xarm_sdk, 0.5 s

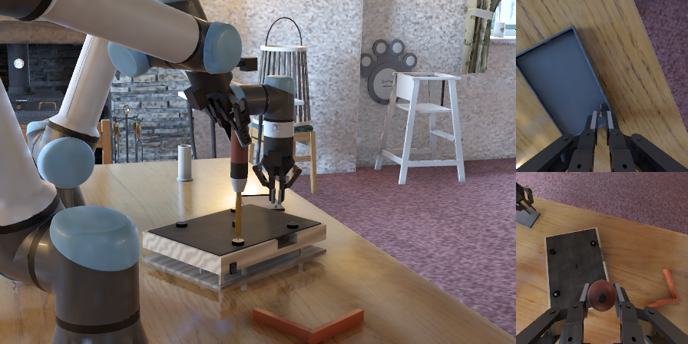R 357 -105 282, 45 12 -88, 28 -96 1, 33. L 601 331 40, -1 0 -100, 86 -51 -1, 11. Camera -56 -1439 525, 32 92 -22, 95 -32 2
right.set_servo_cartesian([356.7, -105.1, 281.8, 179.7, -27.8, 16.3])
right.set_gripper_position(324)
left.set_servo_cartesian([601.1, 331.0, 40.0, -179.7, 0.4, 59.5])
left.set_gripper_position(110)

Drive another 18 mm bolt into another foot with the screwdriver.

right.set_servo_cartesian([357.1, -105.2, 278.7, 179.7, -27.8, 16.2])
right.set_gripper_position(227)
left.set_servo_cartesian([601.1, 331.0, 40.1, -179.8, 0.5, 59.5])
